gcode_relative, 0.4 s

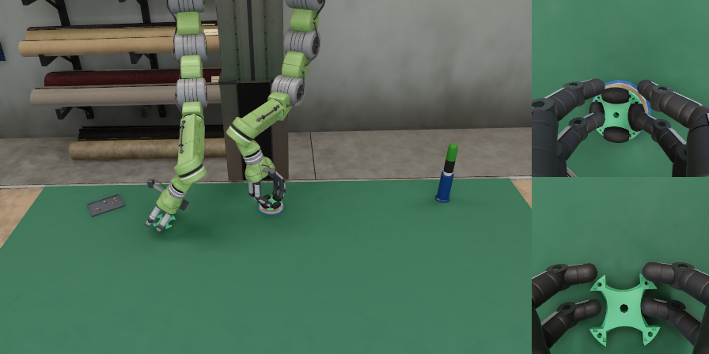R 526 -303 11, -11 -55 -83, -98 19 0, 37, tips 18 -26 130, 18 26 130, -18 26 130, -18 -26 130. L 480 69 59, 3 32 -95, 59 -77 -24, 30, tips 18 23 147, 18 -23 147, -18 -23 147, -18 23 146. Base. Camera 1722 96 963, -83 -3 -55, -1 100 -3

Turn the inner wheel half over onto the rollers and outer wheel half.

T1 G91 G1 X-1.3 Y1.0 Z0.0 A-0.3 B0.1 C0.0 S24.8
T1 M100 (thumb) 0.0 4.9 -1.7
T1 M100 (index) 0.0 -7.1 -2.2
T1 M100 (middle) 0.0 -6.5 -2.0
T1 M100 (ring) 0.0 7.0 -2.0
